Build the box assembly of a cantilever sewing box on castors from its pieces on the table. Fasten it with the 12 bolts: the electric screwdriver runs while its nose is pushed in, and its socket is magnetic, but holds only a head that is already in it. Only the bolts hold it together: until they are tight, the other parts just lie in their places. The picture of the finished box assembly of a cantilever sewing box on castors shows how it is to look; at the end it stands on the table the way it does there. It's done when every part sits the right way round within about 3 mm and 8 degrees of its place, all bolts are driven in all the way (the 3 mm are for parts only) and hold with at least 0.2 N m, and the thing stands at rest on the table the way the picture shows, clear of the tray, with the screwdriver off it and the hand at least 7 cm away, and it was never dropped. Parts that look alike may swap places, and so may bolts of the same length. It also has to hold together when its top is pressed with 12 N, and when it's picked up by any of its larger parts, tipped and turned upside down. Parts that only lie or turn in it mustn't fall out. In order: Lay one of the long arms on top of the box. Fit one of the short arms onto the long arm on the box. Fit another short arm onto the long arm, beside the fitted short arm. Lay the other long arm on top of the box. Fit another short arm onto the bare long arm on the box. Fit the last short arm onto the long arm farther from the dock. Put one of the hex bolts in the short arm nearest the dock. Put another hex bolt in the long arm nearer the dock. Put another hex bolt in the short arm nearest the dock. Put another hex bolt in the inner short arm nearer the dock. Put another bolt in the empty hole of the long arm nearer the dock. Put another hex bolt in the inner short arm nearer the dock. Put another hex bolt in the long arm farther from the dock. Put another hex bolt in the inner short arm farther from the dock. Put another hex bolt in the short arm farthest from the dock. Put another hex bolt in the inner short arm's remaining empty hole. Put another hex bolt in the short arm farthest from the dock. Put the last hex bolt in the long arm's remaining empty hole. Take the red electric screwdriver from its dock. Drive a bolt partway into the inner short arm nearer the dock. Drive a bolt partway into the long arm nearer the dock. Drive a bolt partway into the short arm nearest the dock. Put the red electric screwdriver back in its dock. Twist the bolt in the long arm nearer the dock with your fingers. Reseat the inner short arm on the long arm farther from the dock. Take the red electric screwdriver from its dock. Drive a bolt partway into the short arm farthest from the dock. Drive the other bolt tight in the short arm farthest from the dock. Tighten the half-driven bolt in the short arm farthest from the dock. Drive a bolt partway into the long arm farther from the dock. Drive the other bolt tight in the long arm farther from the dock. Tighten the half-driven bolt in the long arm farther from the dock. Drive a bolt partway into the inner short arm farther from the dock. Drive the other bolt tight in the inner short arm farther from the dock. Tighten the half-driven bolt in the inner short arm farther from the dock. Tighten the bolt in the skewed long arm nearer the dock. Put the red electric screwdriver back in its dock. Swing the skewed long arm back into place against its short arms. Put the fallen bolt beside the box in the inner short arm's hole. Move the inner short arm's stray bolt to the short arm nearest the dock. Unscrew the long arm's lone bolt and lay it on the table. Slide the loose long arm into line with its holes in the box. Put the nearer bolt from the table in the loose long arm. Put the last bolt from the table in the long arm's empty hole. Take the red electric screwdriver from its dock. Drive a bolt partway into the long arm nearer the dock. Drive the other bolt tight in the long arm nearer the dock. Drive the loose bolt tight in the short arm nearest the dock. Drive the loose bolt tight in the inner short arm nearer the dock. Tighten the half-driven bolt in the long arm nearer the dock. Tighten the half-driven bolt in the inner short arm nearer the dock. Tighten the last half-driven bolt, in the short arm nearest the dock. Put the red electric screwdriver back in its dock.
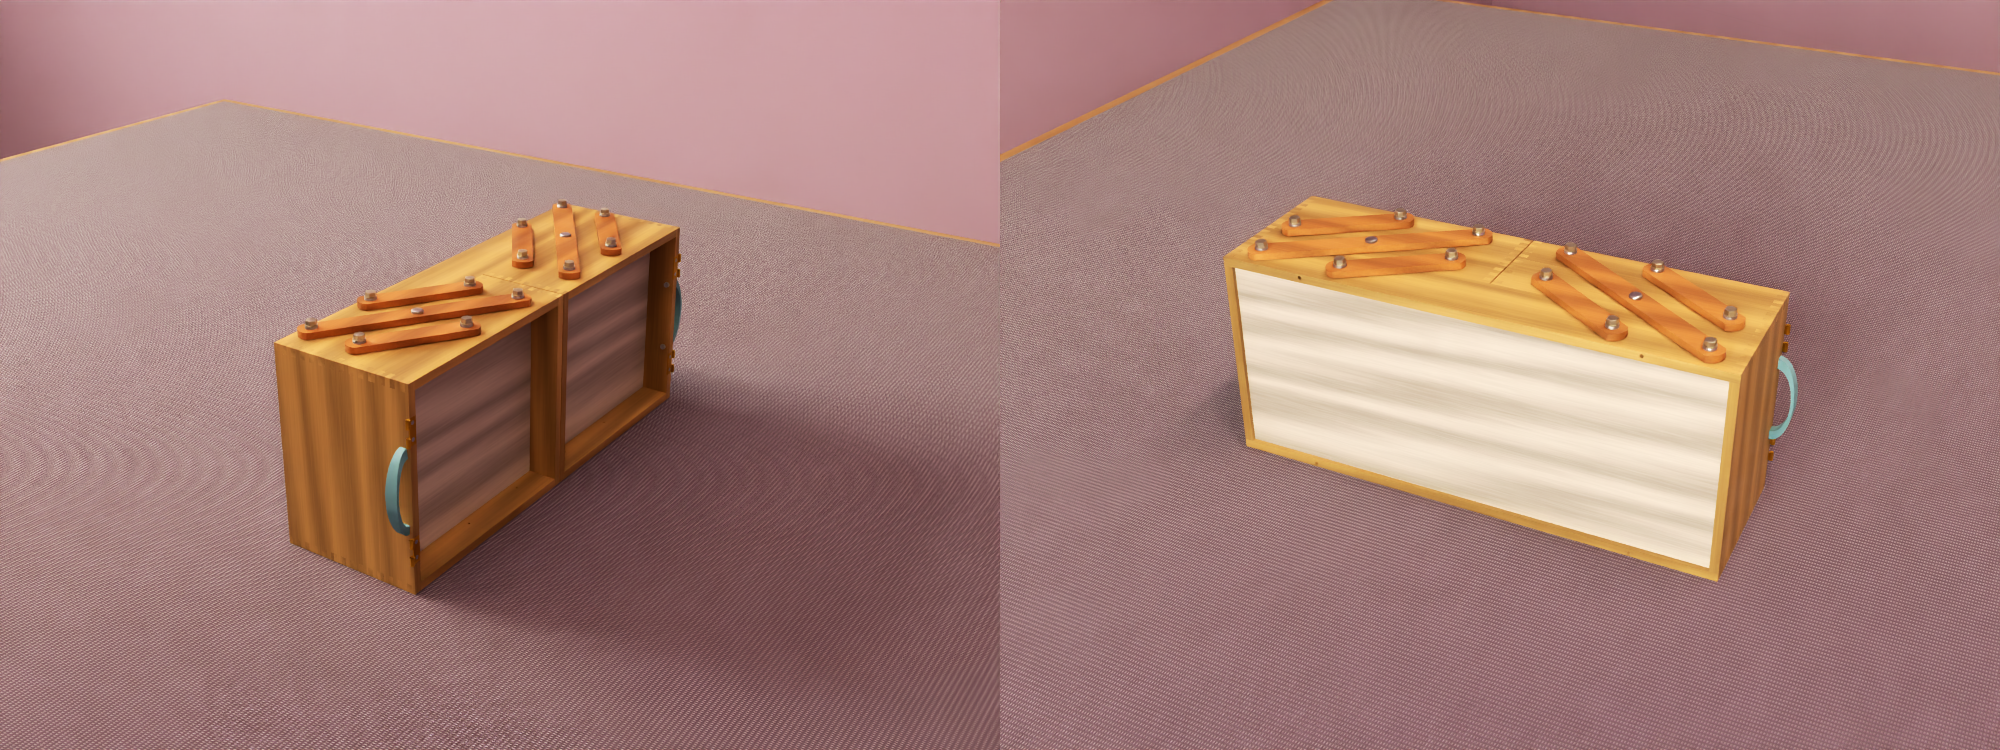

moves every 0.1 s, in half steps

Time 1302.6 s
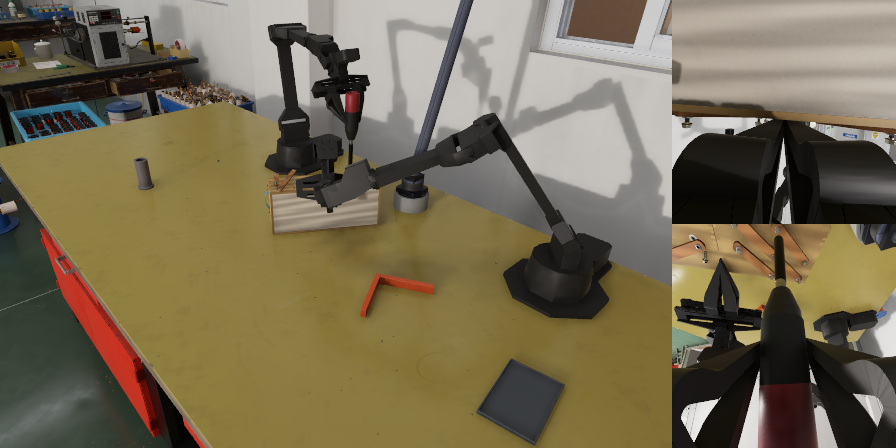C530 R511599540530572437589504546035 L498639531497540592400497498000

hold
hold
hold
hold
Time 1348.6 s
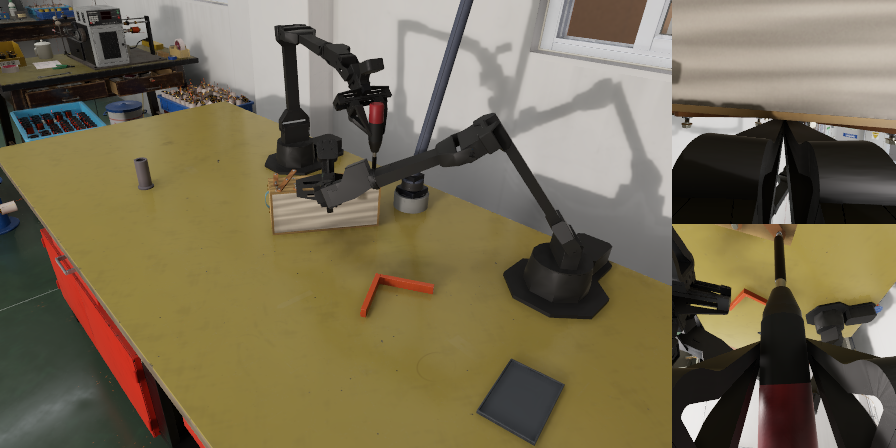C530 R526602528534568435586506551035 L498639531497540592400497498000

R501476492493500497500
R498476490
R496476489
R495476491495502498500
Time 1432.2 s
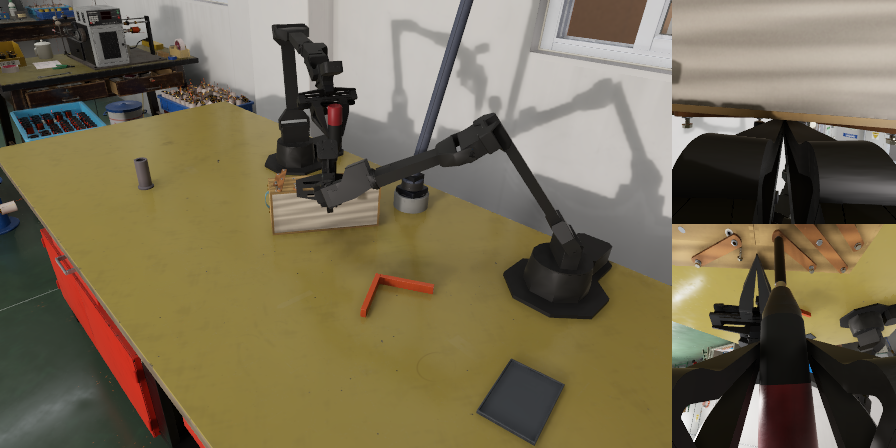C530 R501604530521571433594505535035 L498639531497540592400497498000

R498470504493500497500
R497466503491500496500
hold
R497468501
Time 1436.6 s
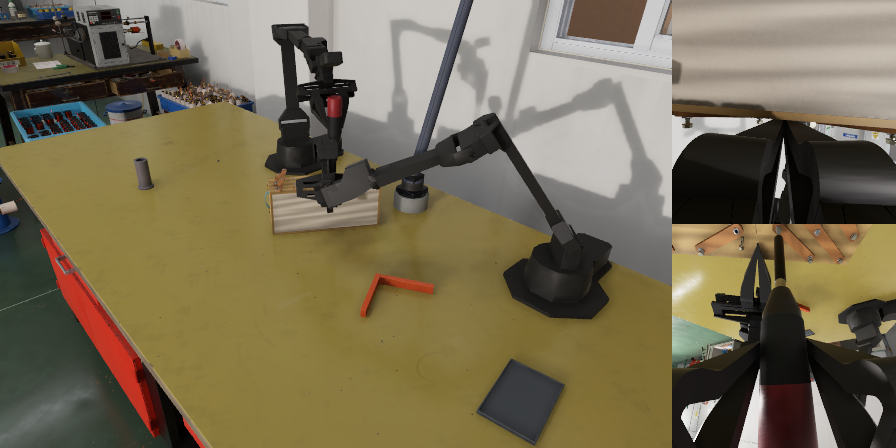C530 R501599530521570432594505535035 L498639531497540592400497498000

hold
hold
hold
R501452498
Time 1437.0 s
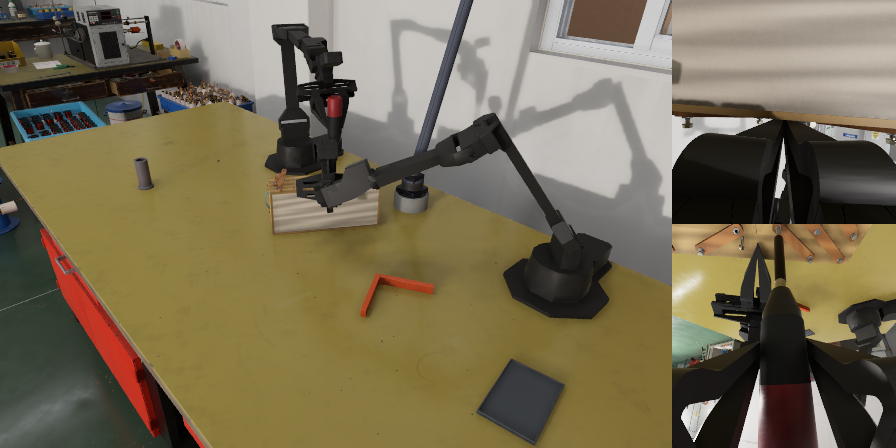C530 R501599530521570432594505535035 L498639531497540592400497498000

hold
hold
hold
hold
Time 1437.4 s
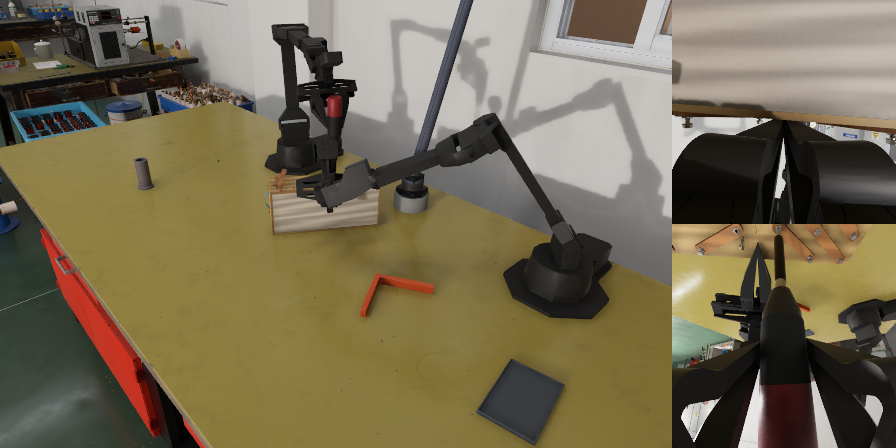C530 R501599530521570432594505535035 L498639531497540592400497498000

hold
hold
hold
hold
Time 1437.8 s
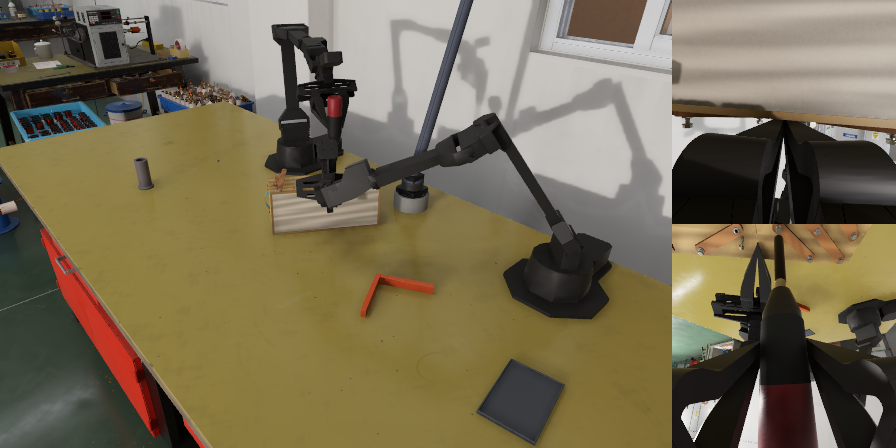C530 R501599530521570432594505535035 L498639531497540592400497498000

hold
hold
hold
hold
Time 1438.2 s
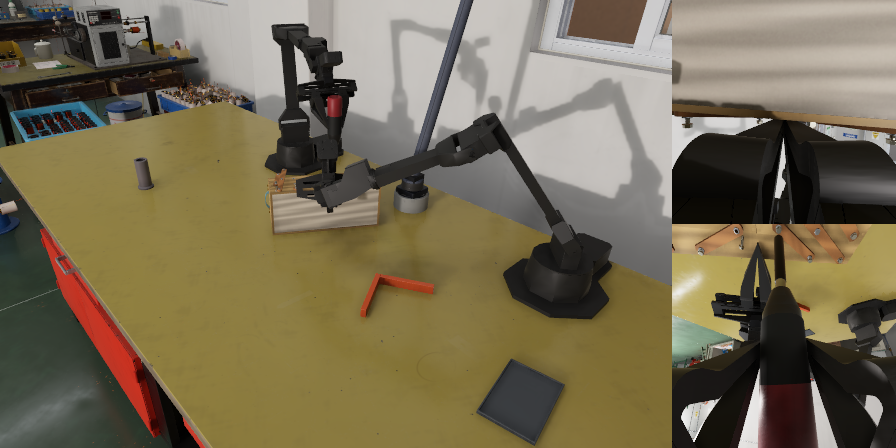C530 R501599530521570432594505535035 L498639531497540592400497498000

R502454496
R507456494
R516458489489498495500
R531456483489496495500
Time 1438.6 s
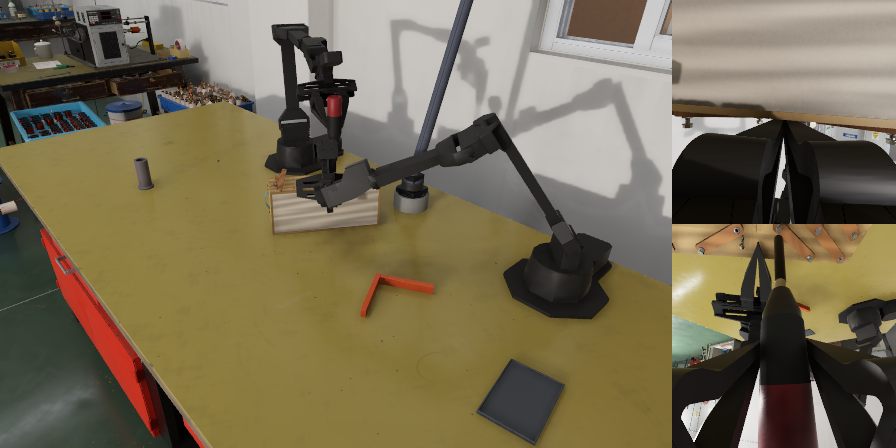C530 R500599530521570432594505535035 L498639531497540592400497498000

R552458477491492496500
R567460473491488496500
R572462471491488496500
R563468471491488496500
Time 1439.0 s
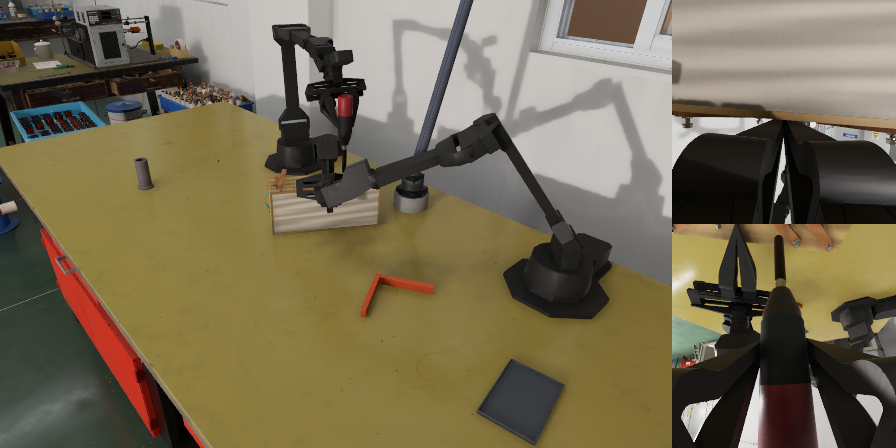C530 R508598527525569432592505539035 L498639531497540592400497498000

R552474477
R536474483491494496500
R525468487
R516462489489498495500
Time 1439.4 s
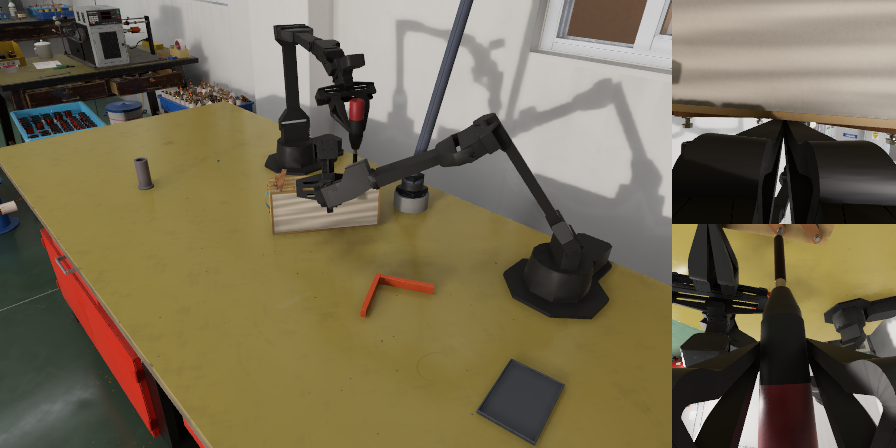C530 R514599525527570434590505543035 L498639531497540592400497498000

R513460490
R510460491
hold
hold
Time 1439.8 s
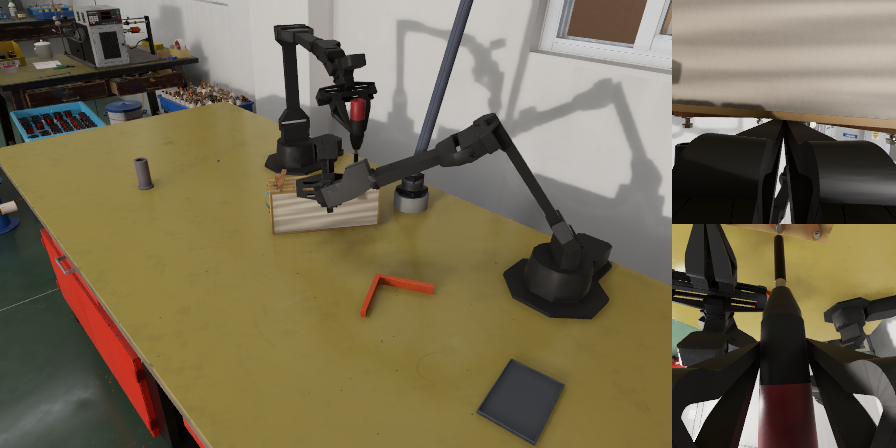C530 R514599524527570434590505543035 L498639531497540592400497498000

hold
hold
hold
hold
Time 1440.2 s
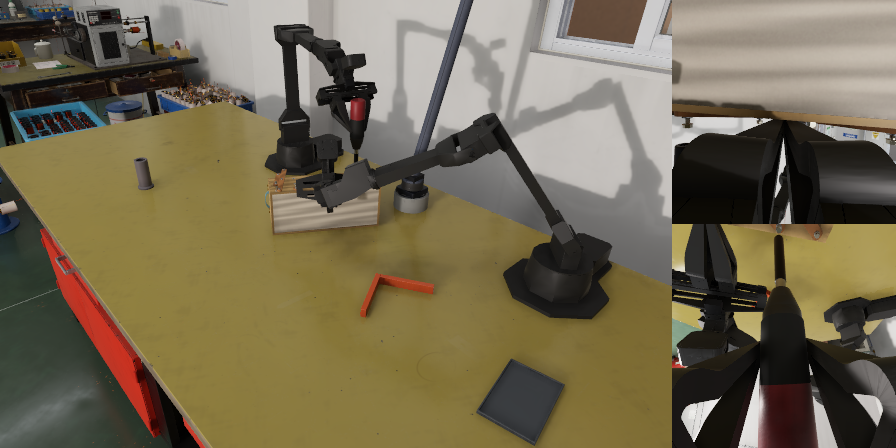C530 R514599524527570434590505543035 L498639531497540592400497498000

hold
hold
hold
hold
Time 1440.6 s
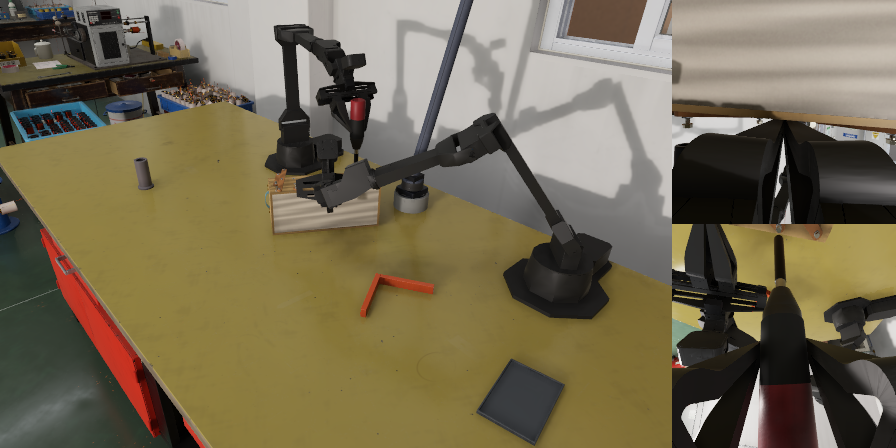C530 R514599524527570433590505543035 L498639531497540592400497498000

hold
hold
hold
hold
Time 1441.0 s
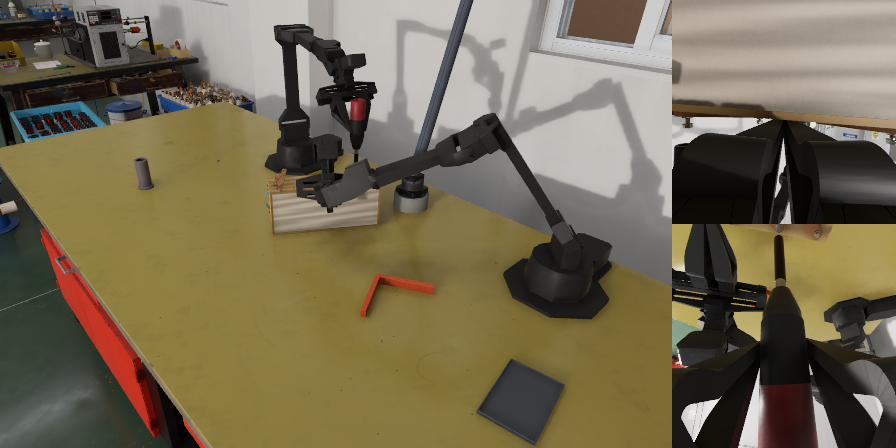C530 R514599524527570433590505543035 L498639531497540592400497498000

hold
hold
hold
hold
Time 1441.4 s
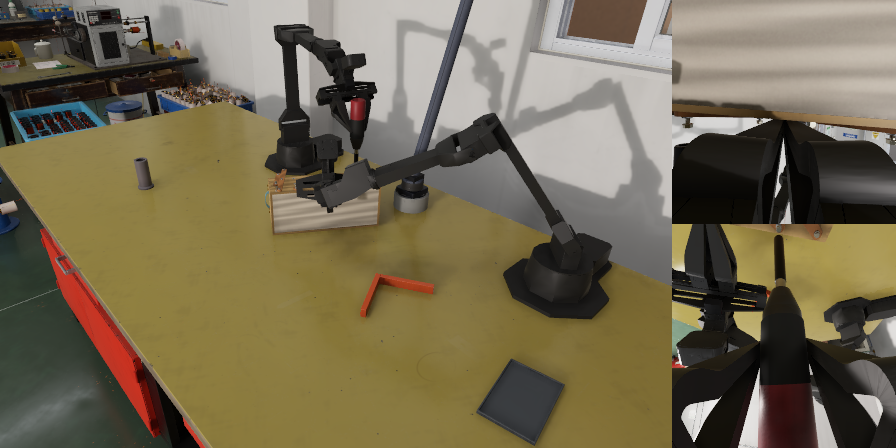C530 R514599524527570433590505543035 L498639531497540592400497498000

hold
hold
hold
hold
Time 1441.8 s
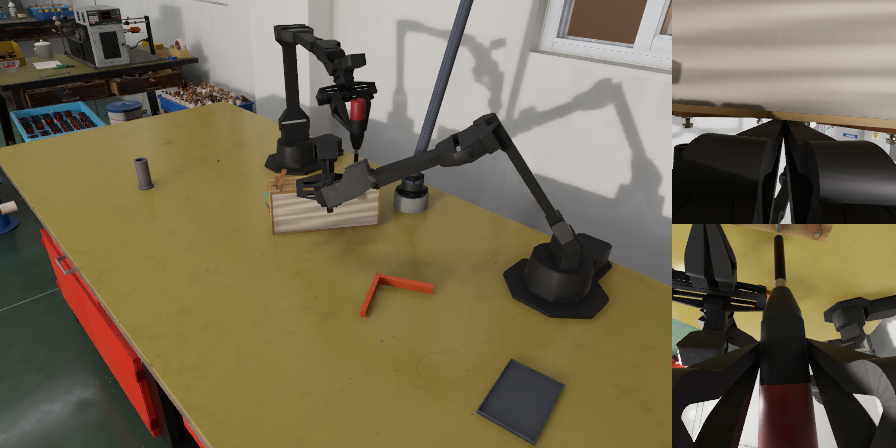C530 R515599524527569433590505543035 L498639531497540592400497498000

hold
hold
hold
hold
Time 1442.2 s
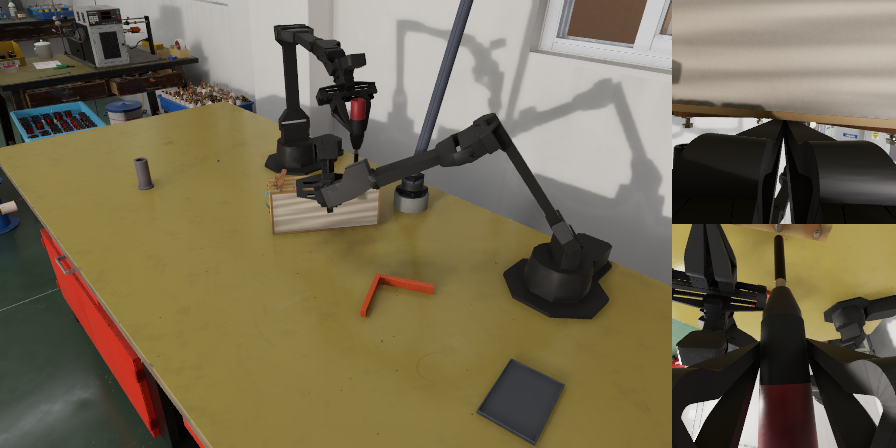C530 R515599524527569433590505543035 L498639531497540592400497498000

hold
hold
hold
hold
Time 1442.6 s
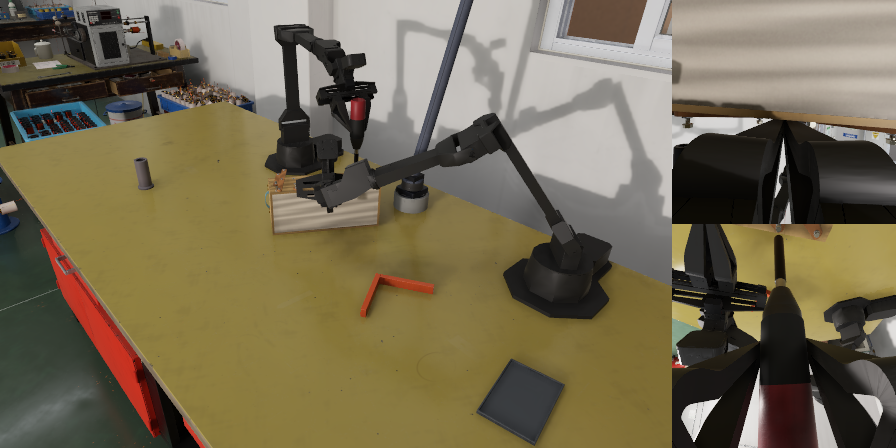C530 R515599524527569433590505543035 L498639531497540592400497498000

hold
hold
hold
hold
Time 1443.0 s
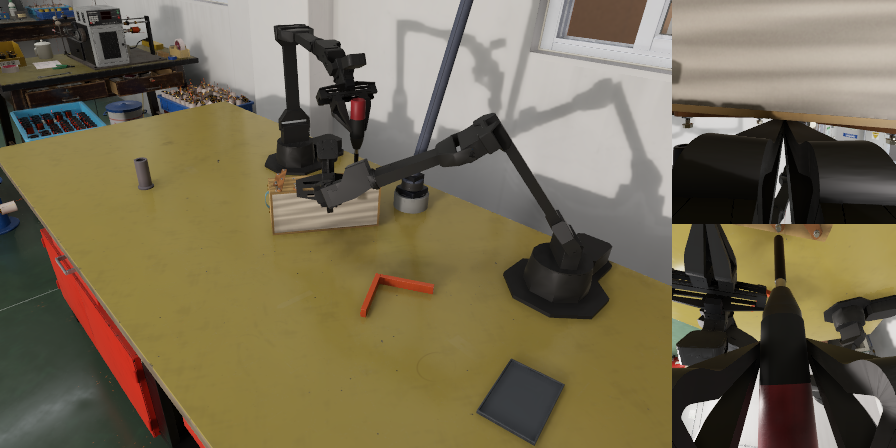C530 R515599524527569433590505543035 L498639531497540592400497498000

hold
hold
hold
hold
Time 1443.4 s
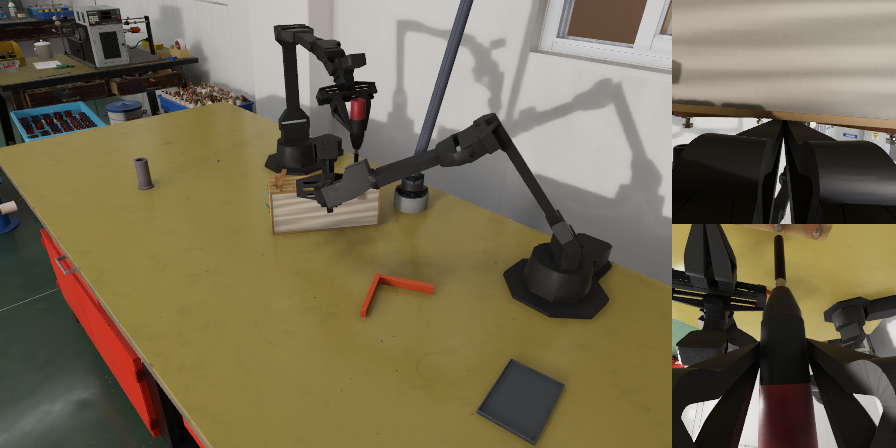C530 R515599524527569433590505543035 L498639531497540592400497498000

hold
hold
hold
hold
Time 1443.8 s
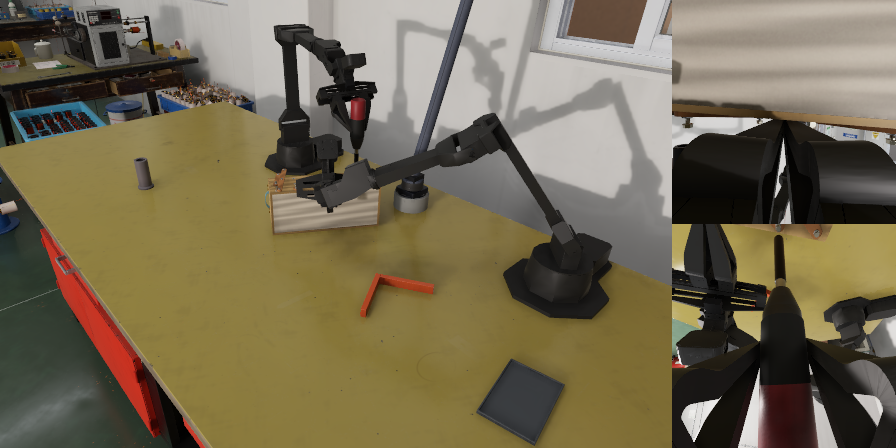C530 R515599524527569433590505543035 L498639531497540592400497498000

hold
R507462499
R504462506489498495500
R502462510
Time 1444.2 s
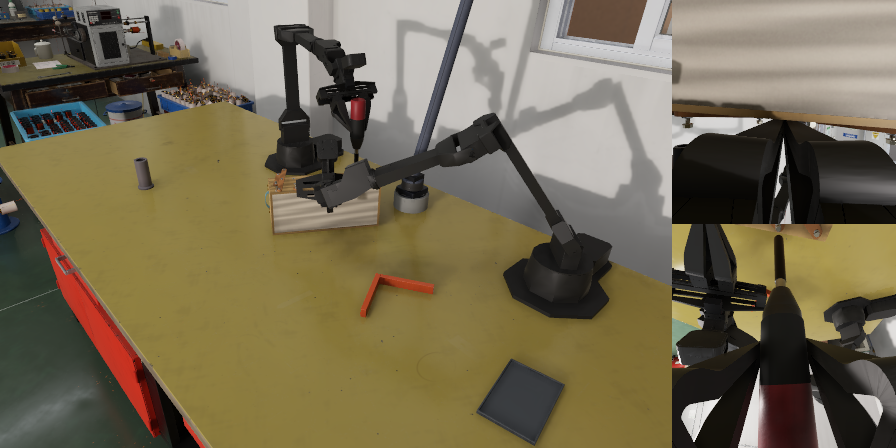C530 R515599524527569433590505543035 L498639531497540592400497498000

R502466510
R502466510
R503468508
R506468507
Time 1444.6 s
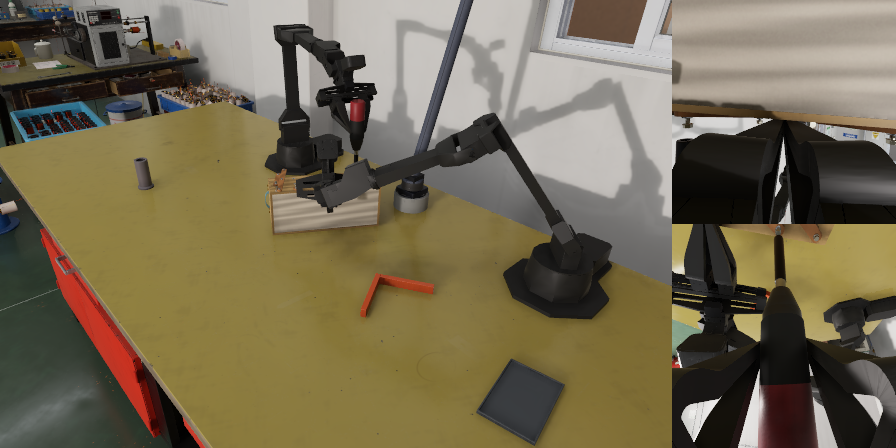C530 R514600525527569433590505543035 L498639531497540592400497498000

R504468506
R504468506
R504468506
R505466504
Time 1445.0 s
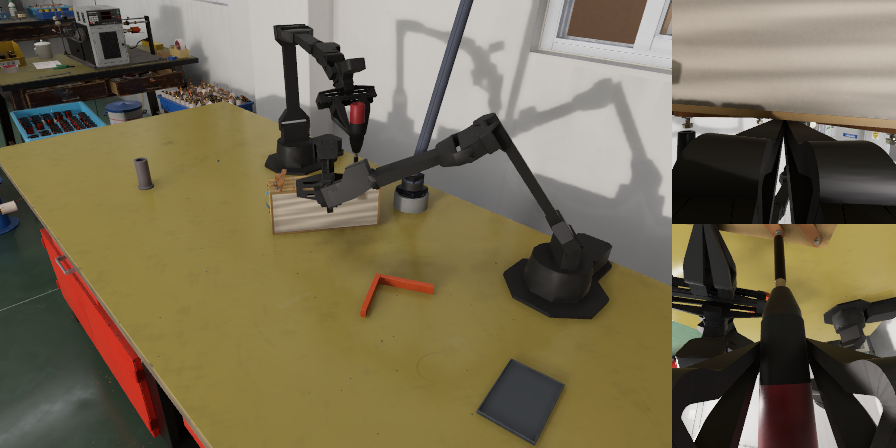C530 R514602525528569433590505543035 L498639531497540592400497498000

R505464504
hold
R505464504
hold
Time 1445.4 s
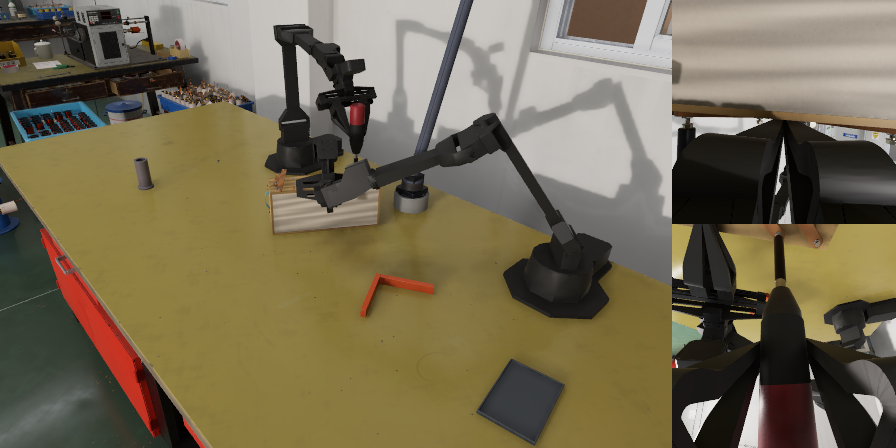C530 R514602525528569433590505543035 L498639531497540592400497498000

hold
hold
hold
hold
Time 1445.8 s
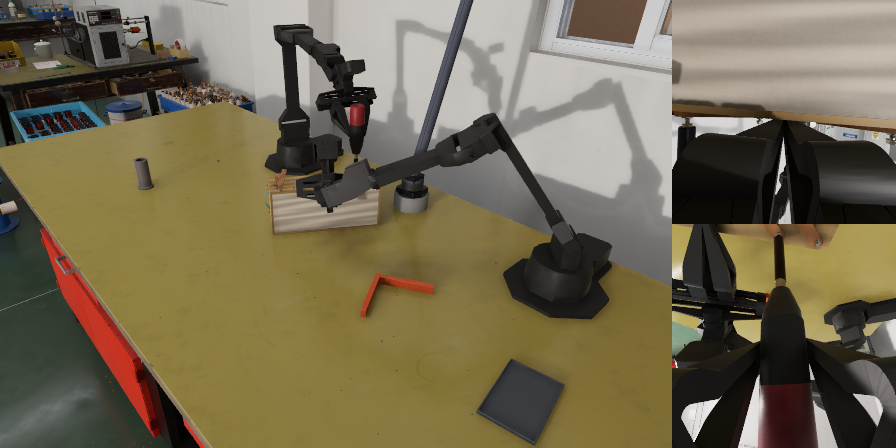C530 R514602525528569433590505543035 L498639531497540592400497498000

R505460504
hold
hold
R503462503
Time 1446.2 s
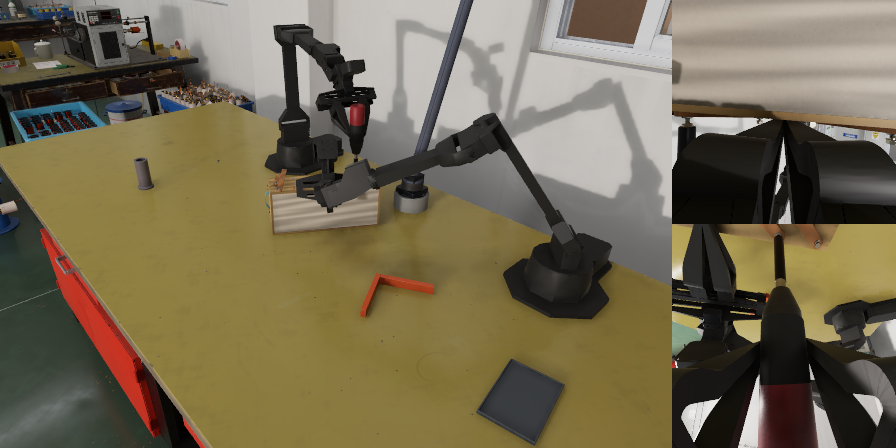C530 R514602525528569433590505543035 L498639531497540592400497498000

R501468498491500496500
R499472493493500497500
R498472490
R496472489493502497500
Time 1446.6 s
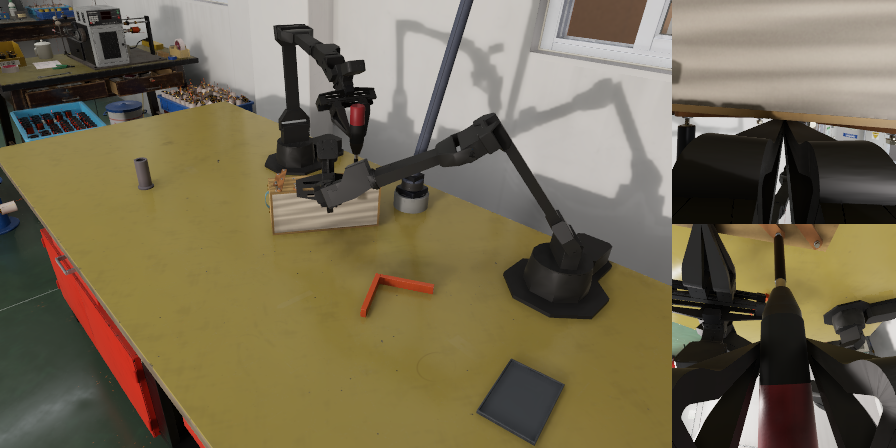C530 R515603525528569433590505543035 L498639531497540592400497498000

R494474489
R493478490495502498500
hold
R494478493
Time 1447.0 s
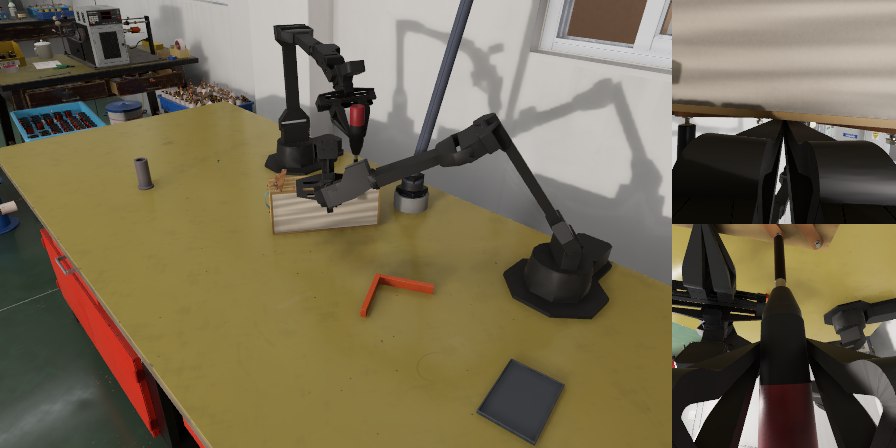C530 R514603525528569433590505543035 L498639531497540592400497498000

hold
R496478494
R502476496
R505476498494500499500
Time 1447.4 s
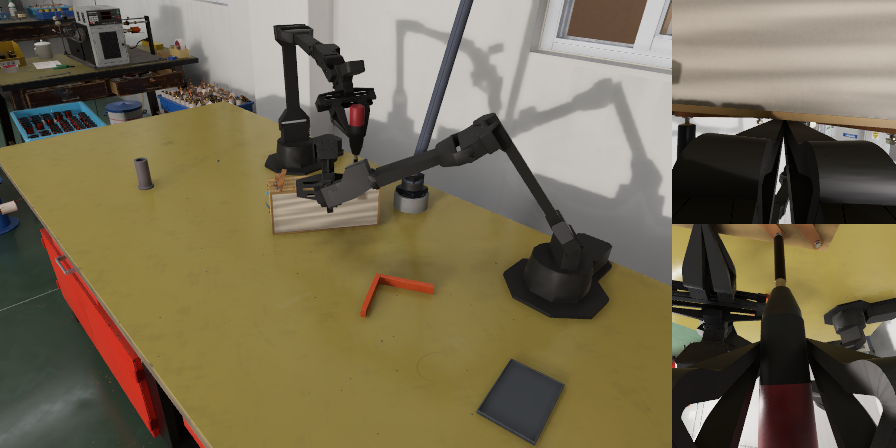C530 R514603525528569433590505543035 L498639531497540592400497498000

R507476499
R507476499494498499500
R507476499
R505476498
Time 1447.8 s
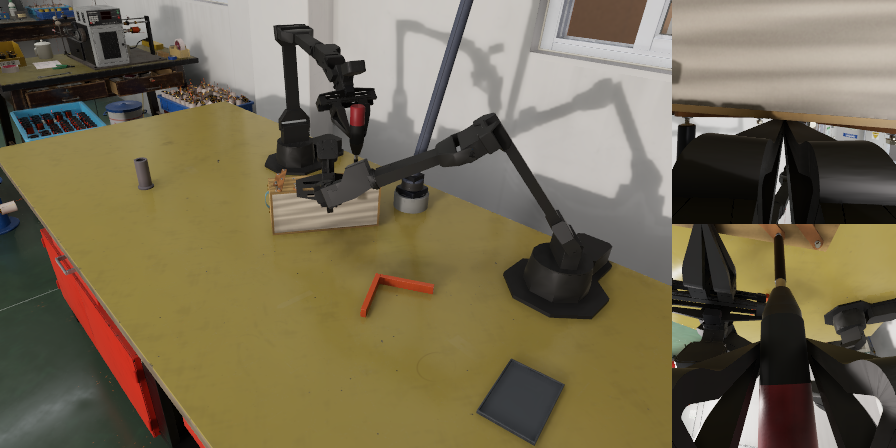C530 R514603525527569433590506543035 L498639531497540592400497498000

R500476496
R496476494495500498500
hold
R494476493
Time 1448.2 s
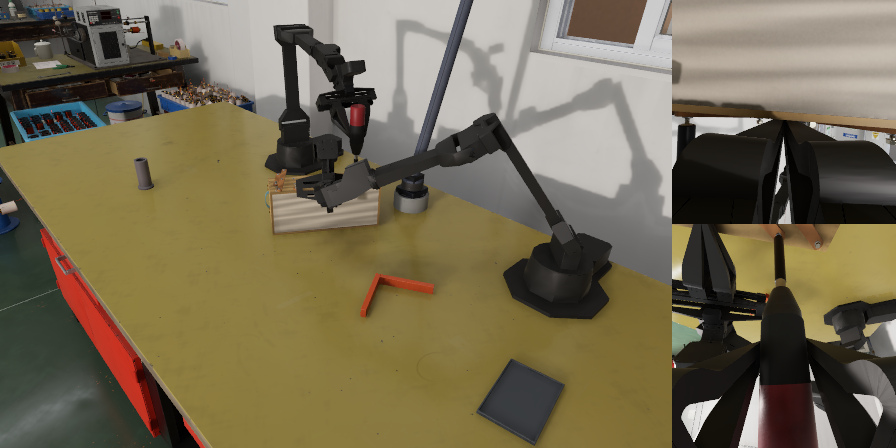C530 R514603525528569433590506543035 L498639531497540592400497498000

R497478492
hold
hold
hold
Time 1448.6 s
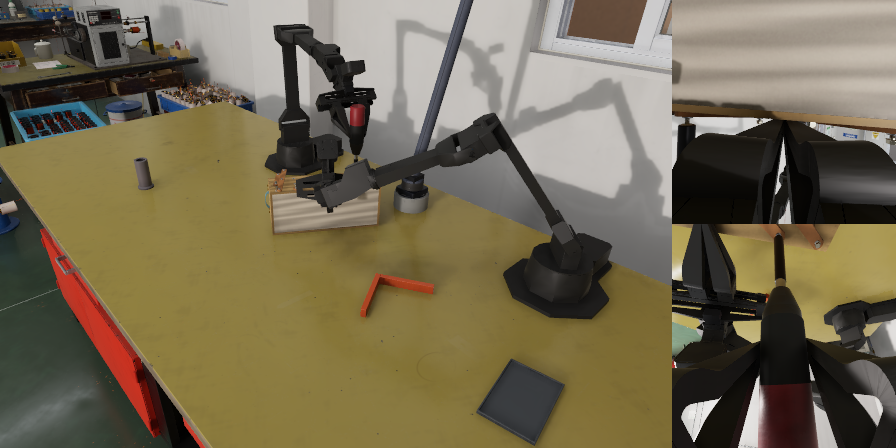C530 R514603525528569433590505543035 L498639531497540592400497498000

hold
hold
hold
hold
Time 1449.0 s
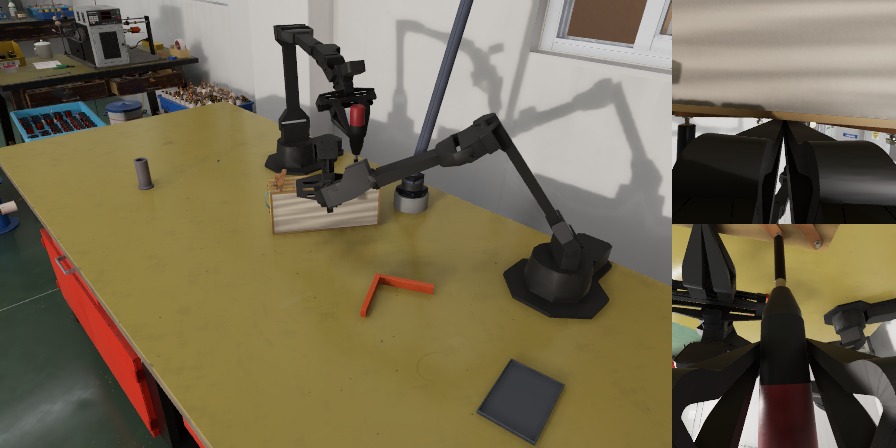C530 R514603525528569433590505543035 L498639531497540592400497498000

hold
hold
hold
hold
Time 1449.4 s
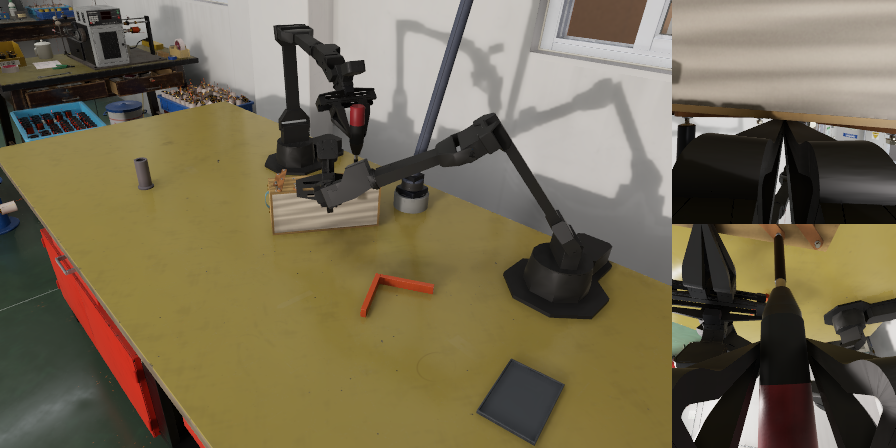C530 R514603525528569433590505543035 L498639531497540592400497498000

hold
hold
hold
hold
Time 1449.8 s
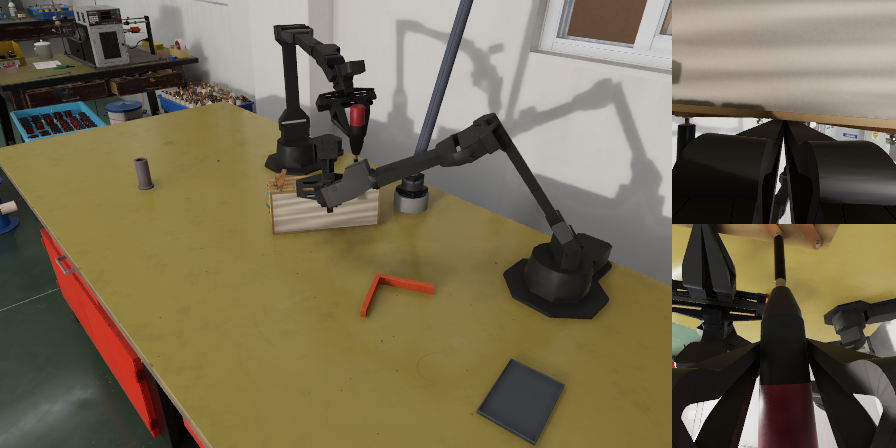C530 R514603525528569433590505543035 L498639531497540592400497498000

hold
hold
hold
hold
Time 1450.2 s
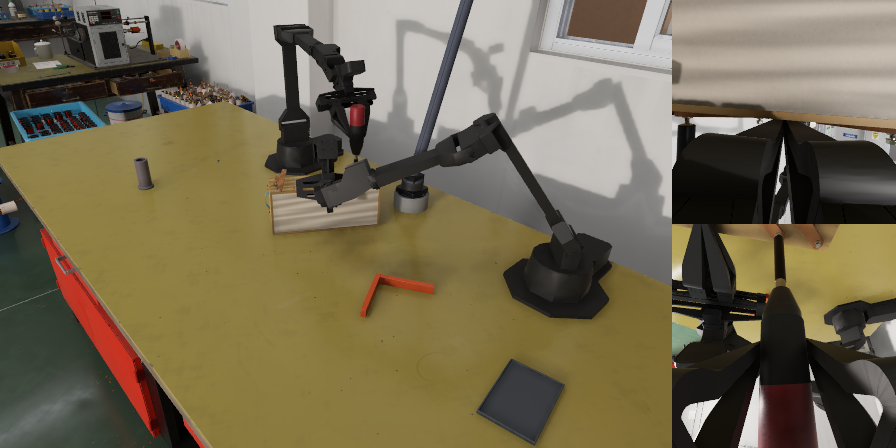C530 R514603525528569433590505543035 L498639531497540592400497498000

hold
hold
hold
hold
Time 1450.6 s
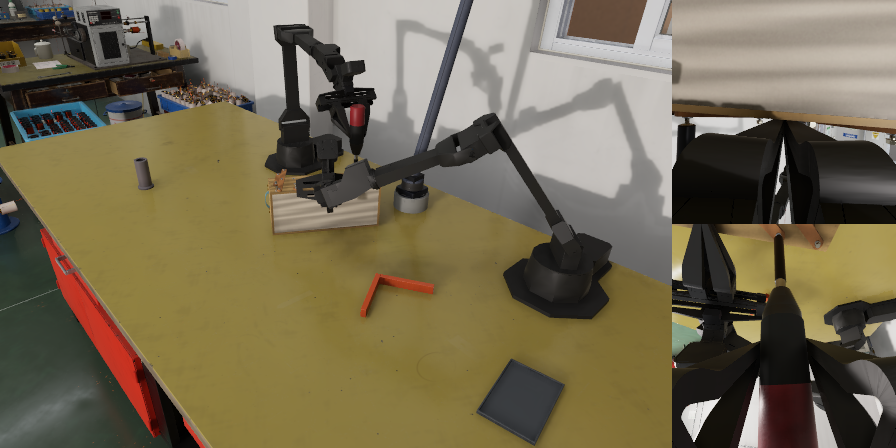C530 R514603525528569433590505543035 L498639531497540592400497498000

hold
hold
hold
hold
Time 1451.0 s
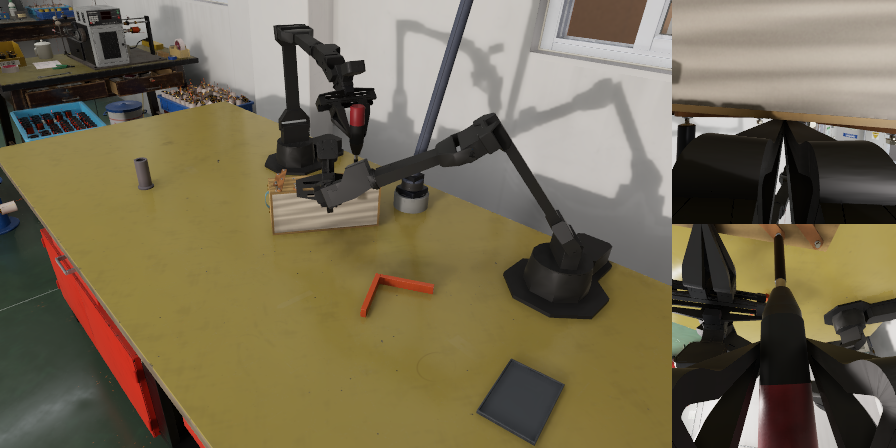C530 R514603525528569433590505543035 L498639531497540592400497498000

hold
hold
hold
hold
